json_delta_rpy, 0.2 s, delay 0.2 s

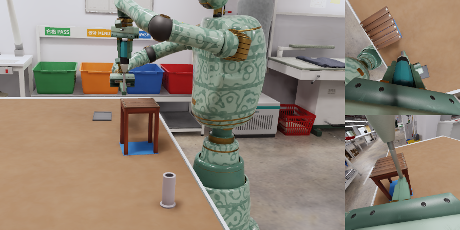R 477 17 210, 0 94 -35, 100 0 0, 0. L 477 28 372, 0 1 -100, 80 -60 0, 34. Base. Camera 620 1620 588, -21 -94 -28, -98 21 5

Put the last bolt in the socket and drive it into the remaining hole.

{"left": {"grip": 0.00}}
